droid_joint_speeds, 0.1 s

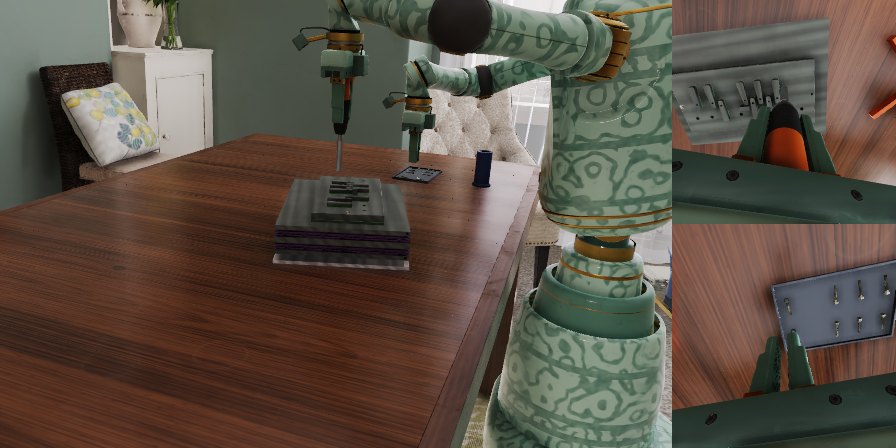R joints 76 27 -74 103 110 -121 114, 475 -92 64, -1 0 -100, -1 -100 0, 9. L joints 112 57 -92 97 136 -118 80, 522 329 218, -1 0 -100, 0 -100 0, 30. Torso joints 245. Base. Camera 107 1447 391, 33 -89 -31, -93 -36 4

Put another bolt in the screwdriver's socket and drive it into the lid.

[0.10, -0.68, 0.04, -0.91, -0.12, 0.00, -0.63, 0.91, -0.06, -0.02, 0.01, -0.03, -0.07, 0.05, -0.04, 1.00, 0.000, 0.000, 0.000, 0.00]
